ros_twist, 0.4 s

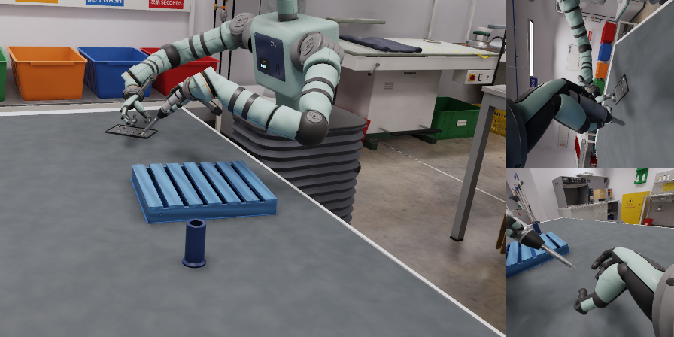R 535 -21 78, -31 71 -63, 91 42 2, 27, tips 12 12 91, 13 67 91, 6 37 62. L 486 88 162, 47 -48 -74, 30 87 -38, 26, tips 12 -18 104, 20 -56 105, 5 -56 105. Base. Camera 1025 1567 567, -46 -82 -35, -88 46 9

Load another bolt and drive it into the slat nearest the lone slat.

right_twist: {linear: {x: -0.003, y: 0.201, z: 0.066}, angular: {x: 0.23, y: 0.08, z: -0.24}}
right_gripper: {position: 0.029}
right_thumb: {thumb_x: 0.004, thumb_y: 0.001, thumb_z: 0.000}
right_index: {index_x: 0.000, index_y: 0.000, index_z: 0.000}
right_middle: {middle_x: 0.000, middle_y: 0.000, middle_z: 0.000}
left_twist: {linear: {x: 0.026, y: 0.089, z: 0.025}, angular: {x: 0.15, y: 0.44, z: 0.53}}
left_gripper: {position: 0.011}
left_thumb: {thumb_x: 0.000, thumb_y: 0.000, thumb_z: 0.000}
left_index: {index_x: 0.000, index_y: 0.000, index_z: 0.000}
left_middle: {middle_x: 0.000, middle_y: 0.000, middle_z: 0.000}
cmd_vel: {linear: {x: 0.000, y: 0.000}, angular: {z: 0.000}}
